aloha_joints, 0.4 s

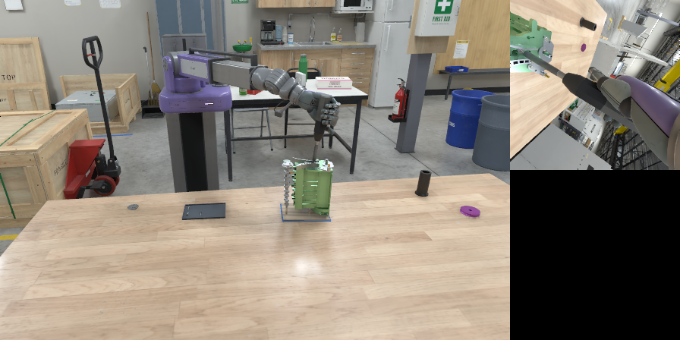R joints -28 92 246 38 -33 -126, 841 480 329, 91 15 -39, -23 96 -16, 0, tips 65 96 79, 21 43 88, 5 34 81, -11 31 76, -28 39 72. Torso joints 679. Base. Camera 1833 150 659, -90 9 -42, 11 99 -1
[-0.495, 1.600, 0.246, 0.665, -0.579, -2.195, 0.00, 0.065, 0.096, 0.079, 0.021, 0.043, 0.088, 0.005, 0.034, 0.081, -0.011, 0.031, 0.076, -0.028, 0.039, 0.072, 0.679, 0.000, 0.000, 0.000]

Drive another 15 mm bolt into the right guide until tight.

[-0.487, 1.585, 0.227, 0.783, -0.526, -2.306, 0.00, 0.064, 0.096, 0.080, 0.021, 0.041, 0.083, 0.005, 0.033, 0.076, -0.011, 0.030, 0.072, -0.028, 0.038, 0.070, 0.679, 0.000, 0.000, 0.000]
